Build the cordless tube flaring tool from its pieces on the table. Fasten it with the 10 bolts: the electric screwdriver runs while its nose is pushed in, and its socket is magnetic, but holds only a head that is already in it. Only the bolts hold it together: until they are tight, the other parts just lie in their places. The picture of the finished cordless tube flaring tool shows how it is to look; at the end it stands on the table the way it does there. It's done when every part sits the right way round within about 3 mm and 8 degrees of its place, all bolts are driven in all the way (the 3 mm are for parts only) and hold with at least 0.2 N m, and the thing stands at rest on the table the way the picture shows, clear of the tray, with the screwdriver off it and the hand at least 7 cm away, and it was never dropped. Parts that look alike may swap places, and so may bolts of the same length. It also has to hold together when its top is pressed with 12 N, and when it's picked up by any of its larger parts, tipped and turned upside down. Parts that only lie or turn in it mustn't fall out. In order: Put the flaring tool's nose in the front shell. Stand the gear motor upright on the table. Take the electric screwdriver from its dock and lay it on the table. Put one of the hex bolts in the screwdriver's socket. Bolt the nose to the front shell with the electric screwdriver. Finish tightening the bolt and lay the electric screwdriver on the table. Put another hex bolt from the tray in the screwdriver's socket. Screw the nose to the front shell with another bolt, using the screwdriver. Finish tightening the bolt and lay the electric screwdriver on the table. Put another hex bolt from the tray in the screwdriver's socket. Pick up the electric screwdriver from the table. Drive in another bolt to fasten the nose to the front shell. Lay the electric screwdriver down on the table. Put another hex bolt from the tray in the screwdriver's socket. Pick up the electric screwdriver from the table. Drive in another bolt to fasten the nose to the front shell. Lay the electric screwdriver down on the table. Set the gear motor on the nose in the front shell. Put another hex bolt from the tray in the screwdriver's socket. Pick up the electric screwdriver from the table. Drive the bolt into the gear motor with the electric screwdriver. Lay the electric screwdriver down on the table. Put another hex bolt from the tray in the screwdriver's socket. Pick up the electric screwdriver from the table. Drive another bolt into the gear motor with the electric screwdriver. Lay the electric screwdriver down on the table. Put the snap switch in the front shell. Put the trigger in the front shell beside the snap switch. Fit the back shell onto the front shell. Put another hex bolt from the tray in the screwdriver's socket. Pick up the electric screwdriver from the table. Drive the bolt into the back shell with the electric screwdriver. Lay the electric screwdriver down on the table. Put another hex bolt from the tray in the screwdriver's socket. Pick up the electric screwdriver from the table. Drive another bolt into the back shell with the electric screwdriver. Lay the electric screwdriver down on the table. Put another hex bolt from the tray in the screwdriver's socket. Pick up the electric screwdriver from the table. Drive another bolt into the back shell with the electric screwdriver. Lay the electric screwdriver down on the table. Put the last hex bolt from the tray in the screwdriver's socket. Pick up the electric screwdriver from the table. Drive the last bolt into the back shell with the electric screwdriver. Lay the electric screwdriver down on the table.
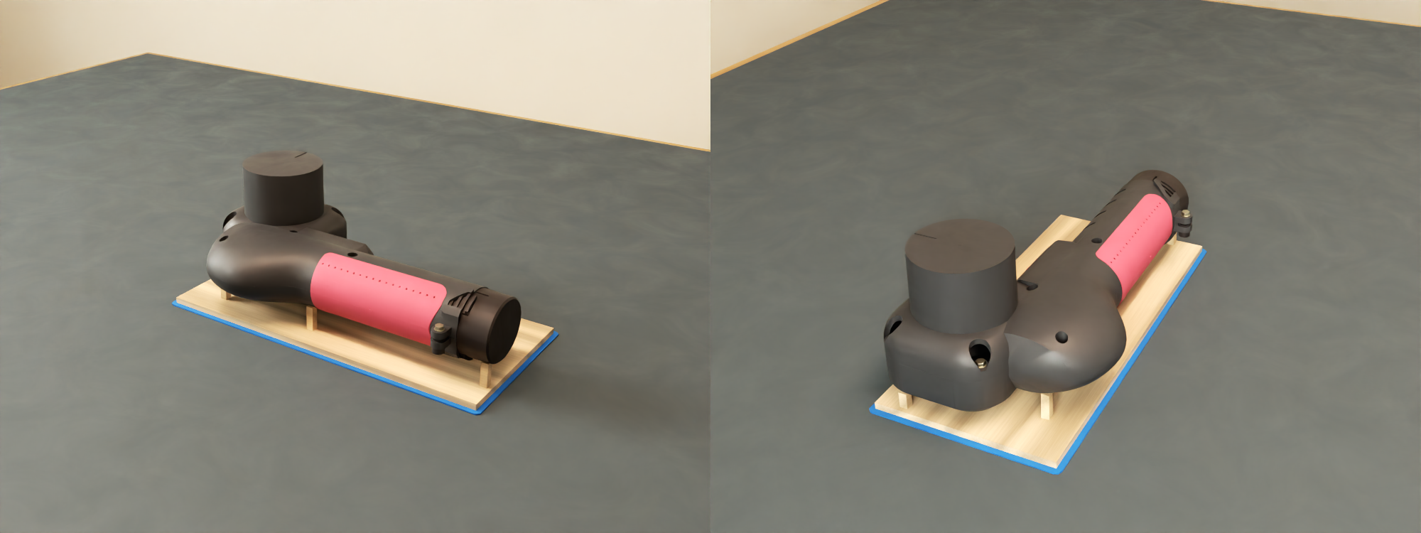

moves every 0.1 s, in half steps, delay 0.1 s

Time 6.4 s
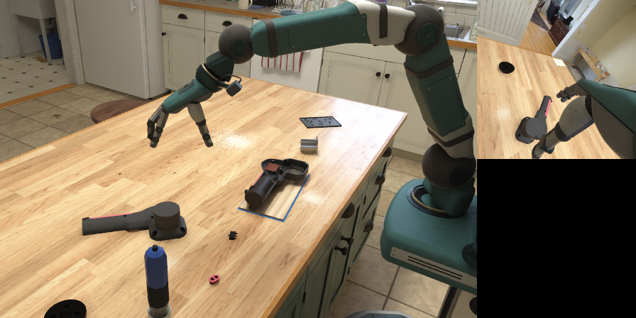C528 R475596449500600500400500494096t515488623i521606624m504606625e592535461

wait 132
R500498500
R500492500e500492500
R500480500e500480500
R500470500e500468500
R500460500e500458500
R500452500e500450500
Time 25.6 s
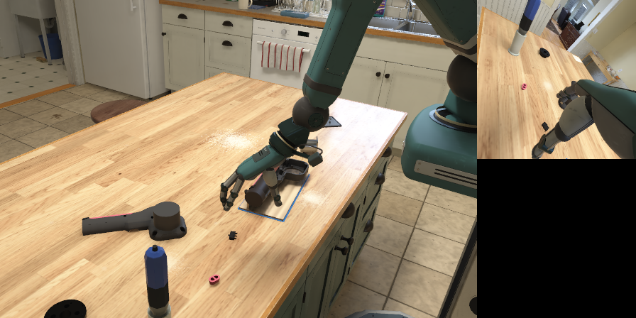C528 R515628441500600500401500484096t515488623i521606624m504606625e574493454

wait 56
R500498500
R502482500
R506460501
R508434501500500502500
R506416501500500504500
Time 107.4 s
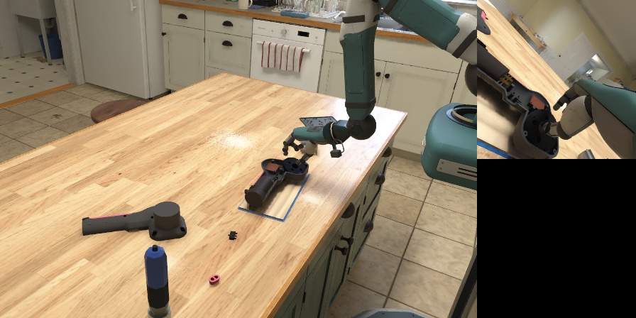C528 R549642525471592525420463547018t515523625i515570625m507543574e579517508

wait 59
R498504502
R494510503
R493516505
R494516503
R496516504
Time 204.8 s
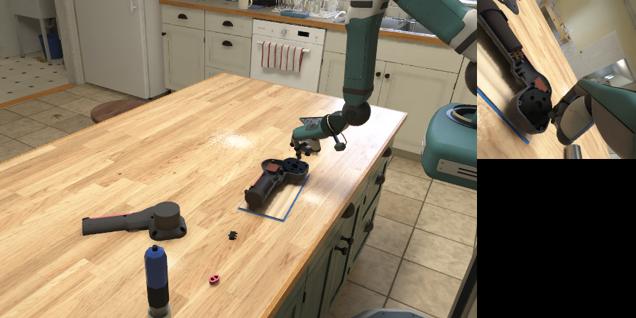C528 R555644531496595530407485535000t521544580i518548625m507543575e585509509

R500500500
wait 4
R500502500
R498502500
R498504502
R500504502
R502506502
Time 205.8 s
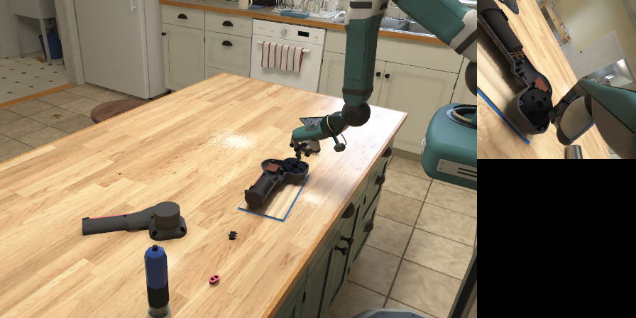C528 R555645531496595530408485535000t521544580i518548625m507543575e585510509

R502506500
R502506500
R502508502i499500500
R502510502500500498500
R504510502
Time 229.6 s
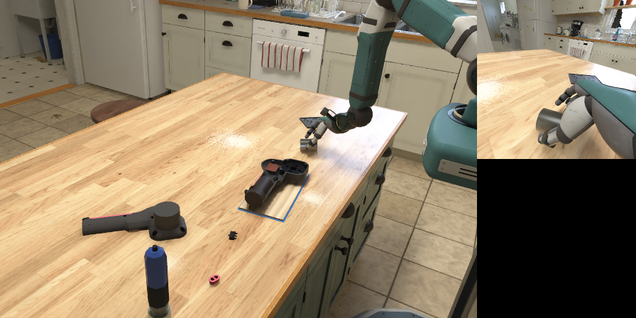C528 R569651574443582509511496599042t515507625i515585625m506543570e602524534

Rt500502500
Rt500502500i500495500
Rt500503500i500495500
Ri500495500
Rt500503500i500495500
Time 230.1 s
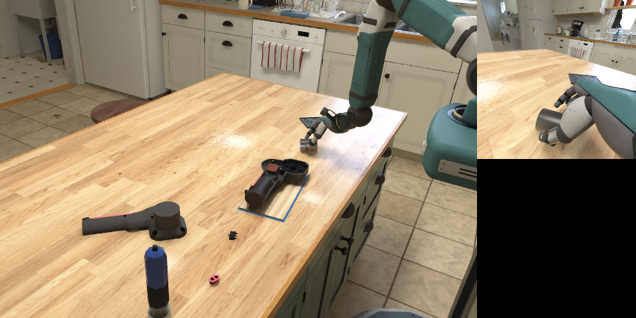C528 R569651574443582509511496599034t515510625i515577626m506543570e602524534

Rt500503500i500495500
Rt500504500i500494500
Rt500504500i500494500
Rt501500500i500494500
Ri500494500
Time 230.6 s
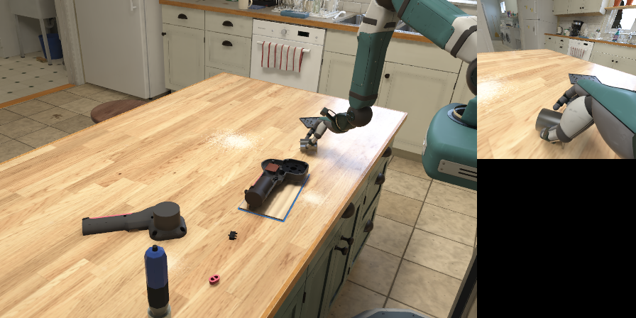C528 R569651574443582509511496599027t515513625i515569626m506543570e602524534

Ri500494500
Ri500496500
Rt500509499i501492498m500501504
Rt501516498i502486496m500501501
Rt501521496i503481493m500501498
R485528483i503482494m500500497
Rt501521496i503481494m501500497
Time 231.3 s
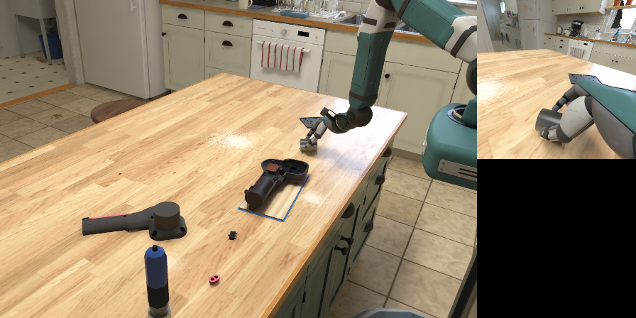C528 R569651574443582509511496599024t515515624i516564625m506544567e602524534

Rm501501498
Rm500501499
Rm500500499
hold
R487526487496500502500
hold
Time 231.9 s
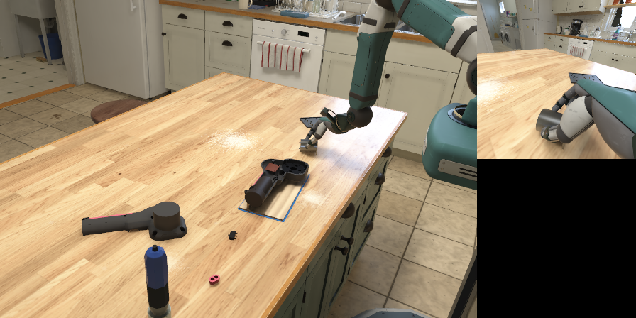C528 R568652574442581509511497599025t514515624i516564625m506546563e602524534

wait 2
R493520489
R499514490494502499500
R503506490494502497500
R507502491
R511498491496500498500m500500499
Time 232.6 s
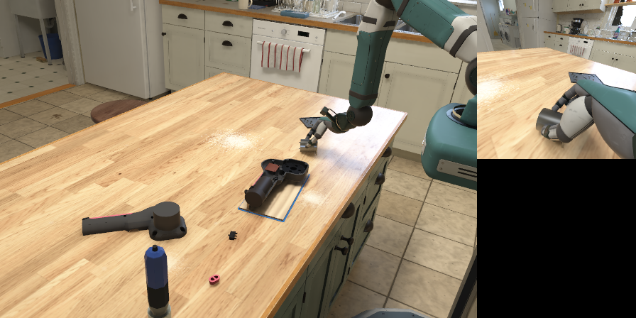C528 R569651573443582508511498599022t516518624i516566626m506545563e602523533

R513494491496500496500t500517497
R519492492496500496500t499515497i502479493
R521492494498500496500t498509498i502483494
R521498494498500496500t498504499i501489497m500499501
R521500492498500496500t498499501i500497500m500499503
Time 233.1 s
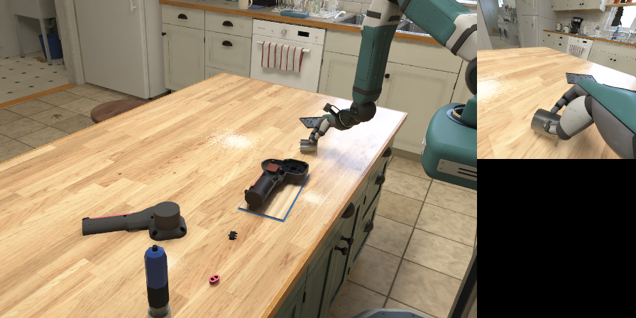C528 R572648573445583507512499599009t518527623i517557624m506545562e604519533

R521500492496500496500m500499504
R519500492497500494500m500500504
R521502494t498502500i500493499m500500503
R523502492499500494500m500500503
R525506492499500494500
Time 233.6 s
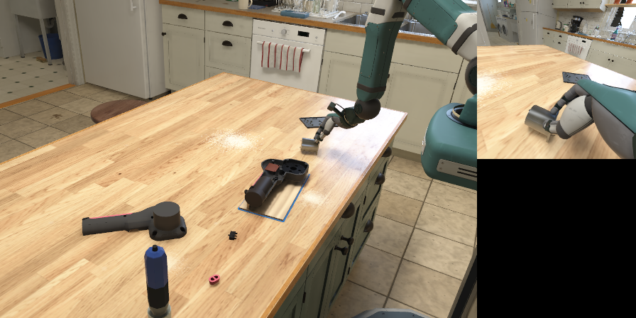C528 R577647572449586507512499599008t517528624i516557625m506544568e607517533

R525506492499500494500
R523508492499500494500
R521510494499500494500
R521512494497500494500
R519512494
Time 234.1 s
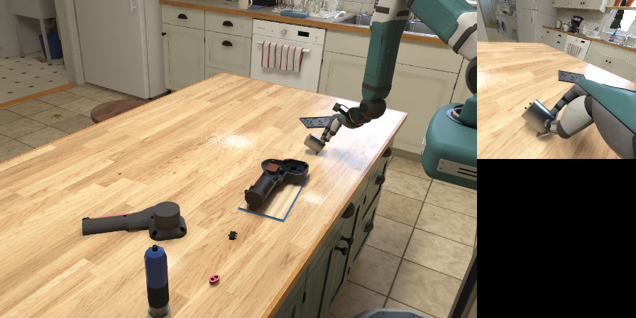C528 R582648571453588506512499599007t516528624i516556625m506544569e609516534

R512510495498500496500i501495498
R507506495
R502504496
hold
hold
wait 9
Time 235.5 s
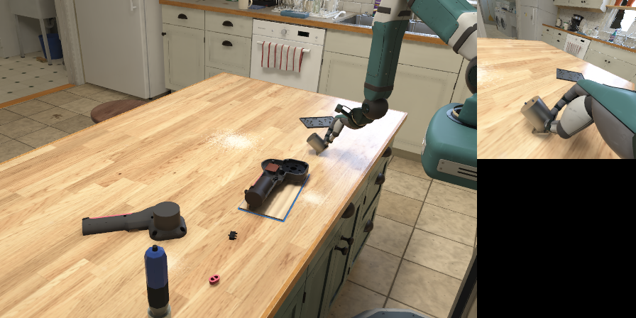C528 R584649571454589506511499599006t516529624i516556625m506544569e610516534

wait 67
R498506496i501496499
R502506498i500499500
R506506499t500499500i500501500
R508508499498502500500t500498500i500502500
R510508499
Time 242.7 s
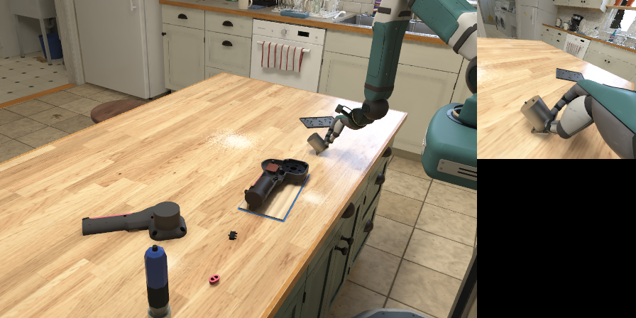C528 R585649571454589506512499599007t516528624i516557625m506544569e610516534

R510508499500502500500
R508508499
R506508499500502500500
R506508499i499501500
R506508501
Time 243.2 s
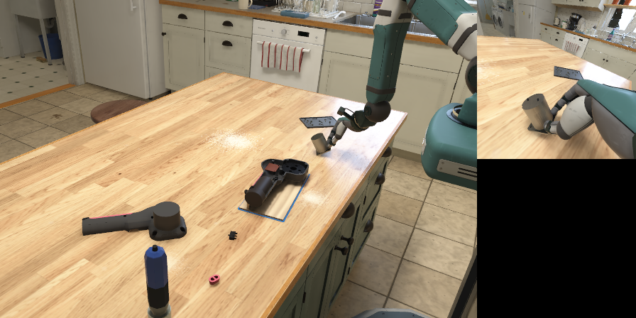C528 R587651570454589507514500599009t516527624i516558625m506544569e611518536

R508508501500502500500
R506508501
R506508501i500499500
R504508500
R504510500500502500500
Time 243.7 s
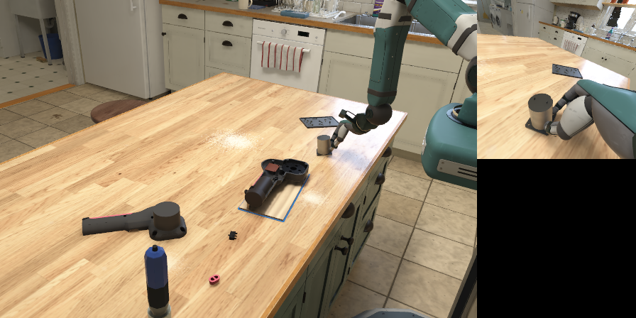C528 R589653570455589507515500599011t515526624i515560625m506544569e612520537

R504510500t502501500i500497499
R504508500t503502500i501496499
R504508500t503503500
R504510500
R504510500
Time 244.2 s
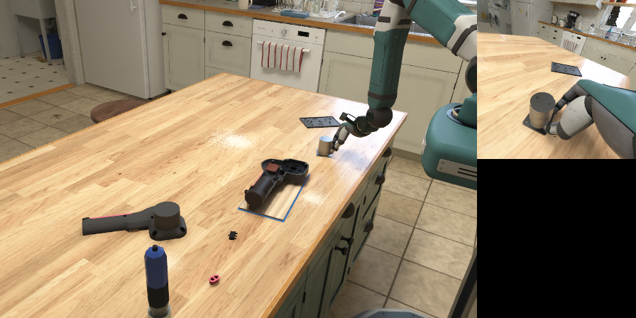C528 R590656570455589507516500599010t516526624i516558625m506544569e612523538

R502508500i500498499
Rt501502499
hold
Rt500501499
Ri500500501
Rt500501500i500501500
Ri500501500
hold
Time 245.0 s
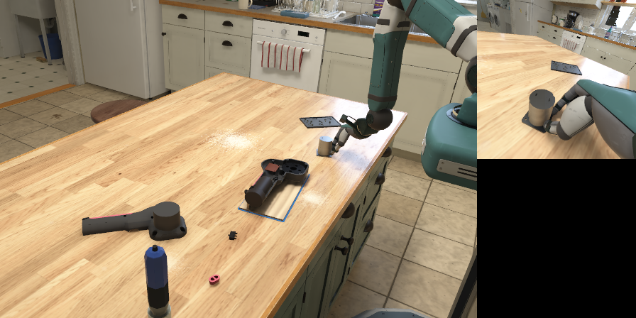C528 R590657570455589508516500599008t516527623i516557625m506544569e612524539

Rt500501500
hold
hold
Rt500501500
hold
hold
hold
Rt500501500
hold
hold
hold
hold
Rt499500500
hold
hold
Rt501500500
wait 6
Rt501499500
hold
hold
hold
hold
hold
Rt500501500
hold
hold
hold
hold
hold
R506494501500502500500
R514480501500504500500
R522462500500504500500i500503501
R524442496500504498500t499503501i499506501m500500502
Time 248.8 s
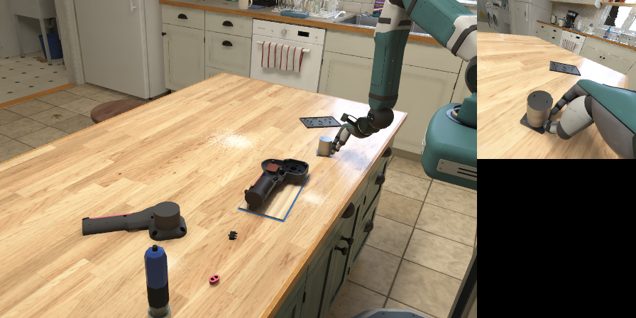C528 R591655570455589508517500599009t516527624i516558624m506544569e613522538

R519438494501498494500t499492501i499517501m500499503
R503450488501484484500t499480500i499526500m500499503
R489466487502474478500m500500502
R483476488502470476500t500487500m500500502
R483480488502470476500t500495500
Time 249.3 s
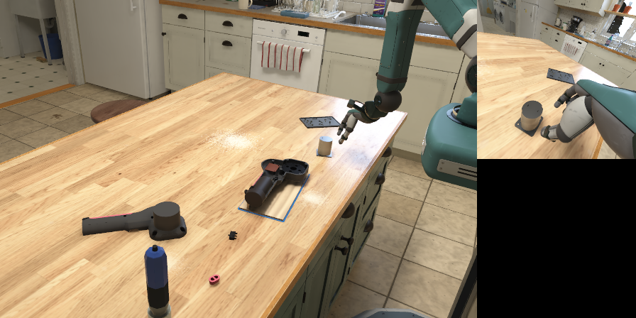C528 R594643568463593506508497600035t515512624i515582626m506543572e617508531

R483480488502470478500
R481480488502470478500
R479480486502468478500
R481478486504468478500
R481478486504468478500
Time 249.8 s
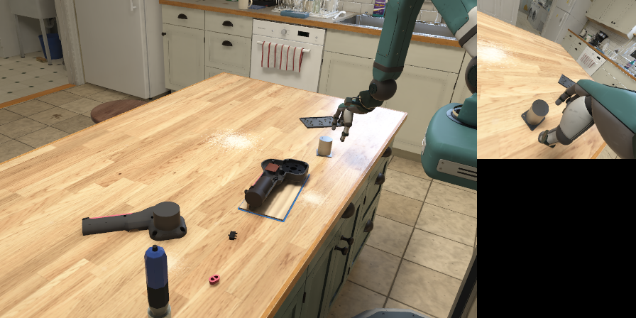C528 R590637565484599500477496597042t515507624i515586625m506543574e615499523

R483482488502472480500
R485486491501476484500
R489490491501482488500
R493492493501486492500
R494494495501490494500
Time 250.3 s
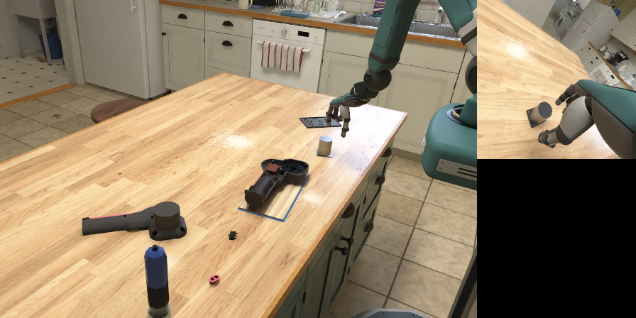C528 R588633562498600500456499590042t515507624i515586625m506543574e614495519

hold
hold
hold
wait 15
Rt500498501i501504501m500500506
Rt500491501i504511501m499504523
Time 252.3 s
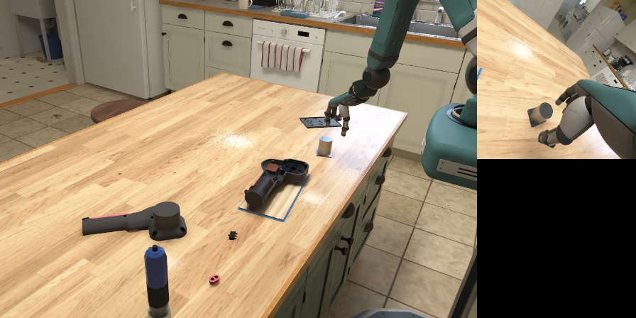C528 R587633562500600500453500588042t515507624i515586625m506543574e614495518

Rt500485500i505513501m498527544
Rt500484498i506512499m499552544
Ri505509498m500558527
Rm502533507
Rm502518499
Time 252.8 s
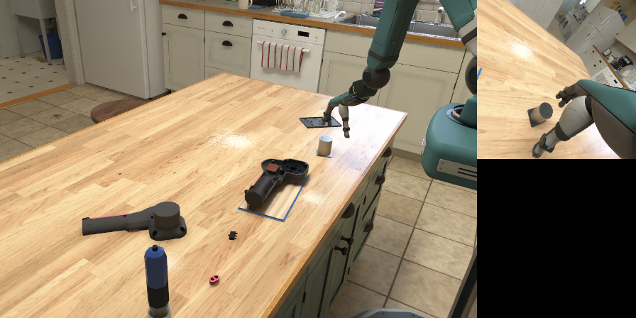C528 R587633562500600500453500588096t515489623i523605625m505599626e614495518

Rm501507499
hold
hold
hold
R498490498
R497470494
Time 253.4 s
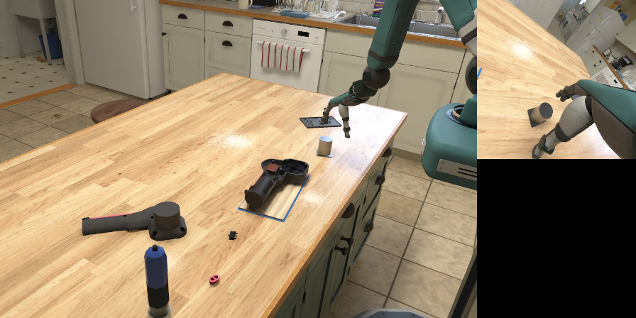C528 R587633562500600500453500588096t515488623i523605624m506606625e614495518

R489448485502494500500
R477434470506486499500
R458436456510476497500t500510501i501486501m500489500
R439452442514464495500t500511501i501484501m500488500
R427470435518456496500t500514501i500487500m500488500
